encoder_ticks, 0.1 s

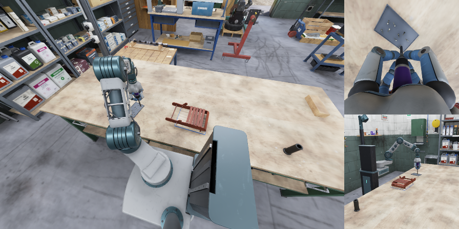R joints 23 44 34 93 -2 52 43, 387 -459 121, 2 -1 -100, -32 -95 0, 21, tips 0 -20 156, 20 0 156, 0 20 156, -20 0 155. Torso joints 576. Base. Head -75 54. Camera -41 92 779, 15 -57 -81, -97 -26 0
2314,2544,2431,3110,2029,2641,2538,21,0,-20,156,20,0,156,0,20,156,-20,0,155,576,0,0,2048,1194,2662

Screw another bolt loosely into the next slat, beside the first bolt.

2310,2539,2438,3104,2028,2638,2547,7,1,3,143,-20,-6,127,5,-15,132,16,-6,128,576,0,0,2048,1195,2662
